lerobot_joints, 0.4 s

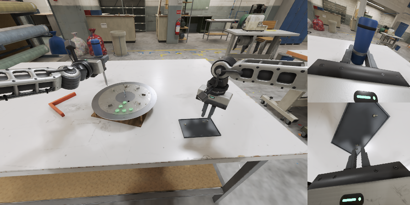R joints 98 49 -105 92 -85 81 -96, 484 -257 37, 0 0 -100, 67 74 0, 14. L joints 98 42 -110 85 -21 -29 -58, 707 189 216, 97 -26 -1, -26 -97 2, 34. Torso joints 273. Base. Head -4 38. Camera 126 -6 398, 78 -6 -62, -7 -100 0
{"right_j1.pos": 97.9, "right_j2.pos": 48.7, "right_j3.pos": -105.0, "right_j4.pos": 91.9, "right_j5.pos": -85.0, "right_j6.pos": 80.9, "right_j7.pos": -95.7, "right_grip.pos": 13, "left_j1.pos": 97.5, "left_j2.pos": 42.4, "left_j3.pos": -110.5, "left_j4.pos": 85.1, "left_j5.pos": -20.8, "left_j6.pos": -29.2, "left_j7.pos": -58.0, "left_grip.pos": 31, "t1.pos": 272.9, "forward.pos": 0.0, "left.pos": 0.0, "turn_left.pos": 0.0, "pan.pos": -4.1, "tilt.pos": 38.1}

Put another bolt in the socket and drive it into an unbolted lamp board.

{"right_j1.pos": 98.0, "right_j2.pos": 48.7, "right_j3.pos": -105.0, "right_j4.pos": 92.1, "right_j5.pos": -85.1, "right_j6.pos": 81.0, "right_j7.pos": -95.4, "right_grip.pos": 13, "left_j1.pos": 93.8, "left_j2.pos": 41.9, "left_j3.pos": -109.1, "left_j4.pos": 83.5, "left_j5.pos": -25.2, "left_j6.pos": -29.9, "left_j7.pos": -56.3, "left_grip.pos": 0, "t1.pos": 273.1, "forward.pos": 0.0, "left.pos": 0.0, "turn_left.pos": 0.0, "pan.pos": -4.1, "tilt.pos": 38.1}
